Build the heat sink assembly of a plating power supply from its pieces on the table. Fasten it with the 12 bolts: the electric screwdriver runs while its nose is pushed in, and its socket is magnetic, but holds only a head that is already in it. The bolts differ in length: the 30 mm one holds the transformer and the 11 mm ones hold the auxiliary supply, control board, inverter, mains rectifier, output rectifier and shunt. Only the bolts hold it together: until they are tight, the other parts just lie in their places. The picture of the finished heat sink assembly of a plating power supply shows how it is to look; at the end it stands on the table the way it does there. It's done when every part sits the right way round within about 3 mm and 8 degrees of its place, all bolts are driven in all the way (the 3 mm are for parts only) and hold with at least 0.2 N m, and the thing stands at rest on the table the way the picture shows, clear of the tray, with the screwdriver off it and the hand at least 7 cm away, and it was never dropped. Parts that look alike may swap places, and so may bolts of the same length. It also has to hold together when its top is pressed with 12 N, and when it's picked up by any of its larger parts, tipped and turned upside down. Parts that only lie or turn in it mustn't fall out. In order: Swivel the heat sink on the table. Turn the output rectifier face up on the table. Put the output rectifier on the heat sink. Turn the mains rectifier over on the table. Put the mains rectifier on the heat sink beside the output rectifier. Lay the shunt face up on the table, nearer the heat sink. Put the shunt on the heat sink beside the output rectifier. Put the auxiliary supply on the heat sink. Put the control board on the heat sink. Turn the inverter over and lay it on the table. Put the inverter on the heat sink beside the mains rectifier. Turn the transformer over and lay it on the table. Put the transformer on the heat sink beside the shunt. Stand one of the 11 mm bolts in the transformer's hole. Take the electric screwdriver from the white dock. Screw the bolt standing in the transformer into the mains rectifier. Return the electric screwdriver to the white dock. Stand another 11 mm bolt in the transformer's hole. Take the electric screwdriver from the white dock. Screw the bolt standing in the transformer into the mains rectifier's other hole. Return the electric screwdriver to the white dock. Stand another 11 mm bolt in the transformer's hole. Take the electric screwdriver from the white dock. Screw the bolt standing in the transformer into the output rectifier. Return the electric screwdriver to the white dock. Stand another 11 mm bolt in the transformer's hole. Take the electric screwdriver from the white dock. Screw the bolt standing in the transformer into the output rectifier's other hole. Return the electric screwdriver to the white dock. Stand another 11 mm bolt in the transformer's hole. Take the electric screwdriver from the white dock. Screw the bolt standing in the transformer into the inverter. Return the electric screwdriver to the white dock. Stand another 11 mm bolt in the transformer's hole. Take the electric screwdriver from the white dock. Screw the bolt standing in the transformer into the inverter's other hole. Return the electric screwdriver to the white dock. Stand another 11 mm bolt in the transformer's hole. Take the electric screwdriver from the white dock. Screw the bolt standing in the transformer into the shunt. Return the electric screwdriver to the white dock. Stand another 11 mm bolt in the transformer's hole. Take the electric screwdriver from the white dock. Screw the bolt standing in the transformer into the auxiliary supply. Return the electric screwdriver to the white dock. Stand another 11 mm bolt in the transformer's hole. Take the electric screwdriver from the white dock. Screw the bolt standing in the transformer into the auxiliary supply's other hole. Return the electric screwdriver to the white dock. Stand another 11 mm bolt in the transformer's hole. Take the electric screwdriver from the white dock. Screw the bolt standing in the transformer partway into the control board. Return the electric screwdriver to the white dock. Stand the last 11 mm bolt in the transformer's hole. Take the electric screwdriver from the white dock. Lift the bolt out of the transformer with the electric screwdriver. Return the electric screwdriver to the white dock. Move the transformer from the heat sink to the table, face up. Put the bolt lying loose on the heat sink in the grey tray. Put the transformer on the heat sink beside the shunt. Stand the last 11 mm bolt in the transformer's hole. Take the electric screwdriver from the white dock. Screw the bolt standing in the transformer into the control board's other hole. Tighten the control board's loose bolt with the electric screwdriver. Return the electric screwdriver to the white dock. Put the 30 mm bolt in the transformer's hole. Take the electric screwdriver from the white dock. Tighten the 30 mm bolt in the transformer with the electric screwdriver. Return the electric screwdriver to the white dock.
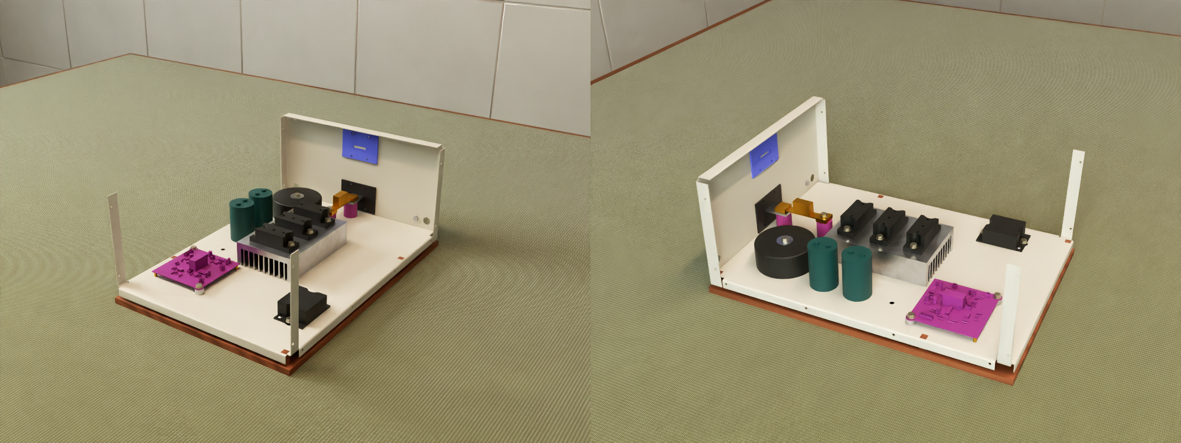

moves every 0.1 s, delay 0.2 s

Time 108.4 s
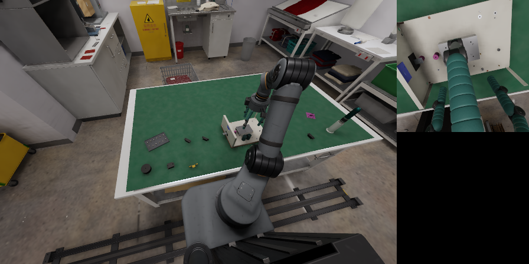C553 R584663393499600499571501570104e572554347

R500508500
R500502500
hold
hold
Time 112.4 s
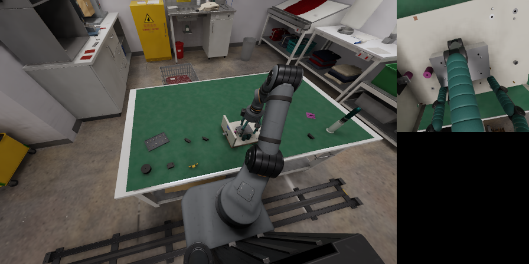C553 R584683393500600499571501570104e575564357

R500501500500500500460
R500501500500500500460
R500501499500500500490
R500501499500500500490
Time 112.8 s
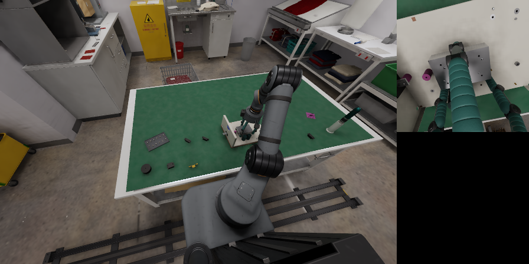C553 R584684393500600500571500570093e575564357

R500501499500500500490
hold
hold
hold
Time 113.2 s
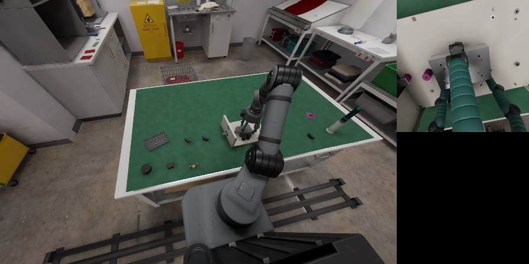C553 R584684393500600500571500570092e575564357

hold
hold
hold
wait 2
R500500500
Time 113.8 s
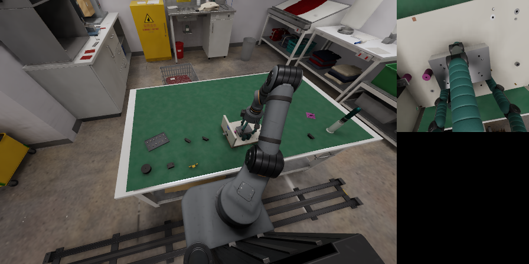C553 R584684393499600500571500570092e575564357

R500499500
R499498500
R499496501500501500500
R498495501500502500500
R498494502500504500500
R498493503500506500500
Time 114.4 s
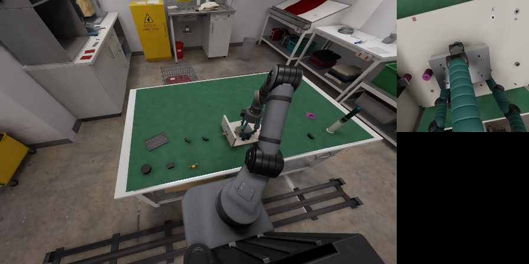C553 R583684393499600500572501569092e575564357

R497492503501508500500
R496489503501510500500
R495490503501511500500
R494493505501512500500
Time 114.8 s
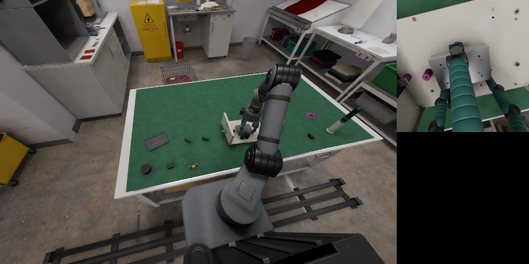C553 R582683394500600500579500561092e573563357

R493496505500514500500
R493497506500516500500
R493497506501516500500
R493497506502516500500
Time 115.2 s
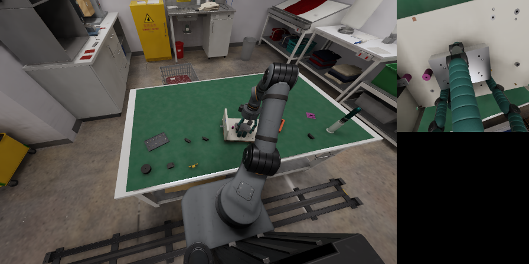C553 R580681396500600499590501543092e571563358

R492497506501516500500
R493497506500514501500
R494498506501512501500
R495498503501511500500
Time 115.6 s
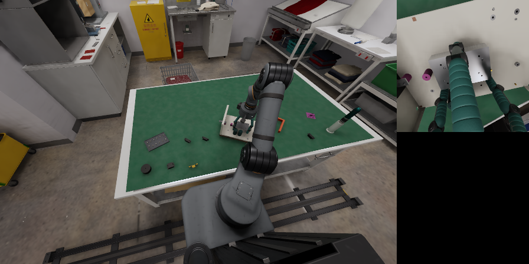C553 R577681399500600500598500518092e568563360

R496498502501510499500
R496499502501508500500
R497499502500506500500
R499499501500504500500
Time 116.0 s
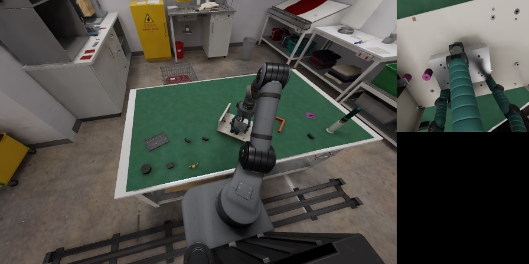C553 R574682400500600500600500502092e567564361

R499498501501502500500
R499498500
hold
R500497499
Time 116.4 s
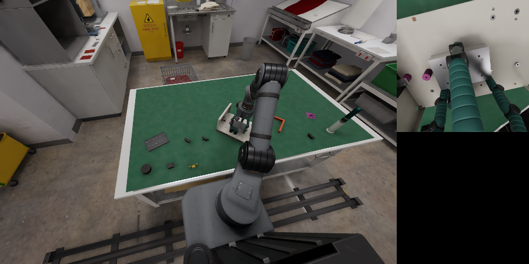C553 R574683401500600500600500496092e566565362

hold
R500497499500501500500
hold
hold
hold
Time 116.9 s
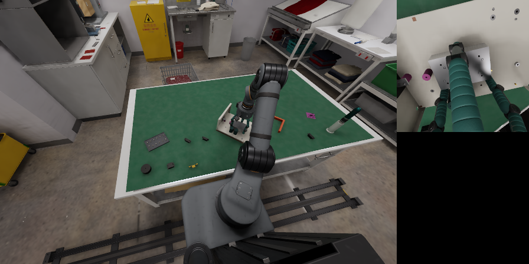C553 R574683401499600500600501495092e566565362

R500497500
R500498500
R500499500
R500500499
R500500499
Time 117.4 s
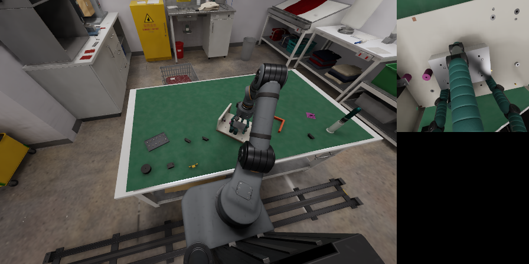C553 R574684401500600500600500495092e566566363

R500501499
R500497500
hold
hold
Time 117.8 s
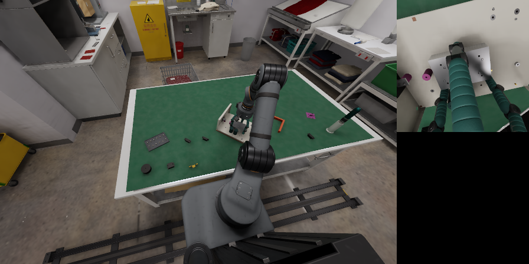C553 R574684401500600501600501495092e566566363

R500497499
hold
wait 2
R500500499500500500514
R500500499500500500511
